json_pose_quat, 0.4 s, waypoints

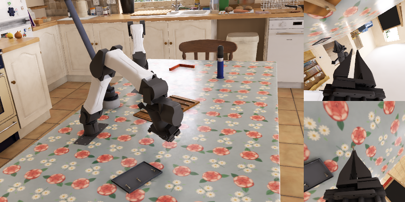R 419 -371 825, 14 39 -91, 48 78 40, 2. L 343 -114 884, 74 -60 -30, 65 52 56, 12. Camera 767 -1321 1389, -34 86 -38, 94 34 -7
{"right": {"position": [0.419, -0.371, 0.825], "rotation": [0.016, 0.256, 0.943, 0.210], "gripper": 0.002}, "left": {"position": [0.343, -0.114, 0.884], "rotation": [0.590, 0.491, 0.640, -0.014], "gripper": 0.012}}

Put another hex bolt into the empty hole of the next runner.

{"right": {"position": [0.412, -0.250, 0.849], "rotation": [-0.061, 0.270, 0.907, 0.316], "gripper": 0.000}, "left": {"position": [0.346, -0.121, 0.886], "rotation": [0.592, 0.490, 0.640, -0.015]}}
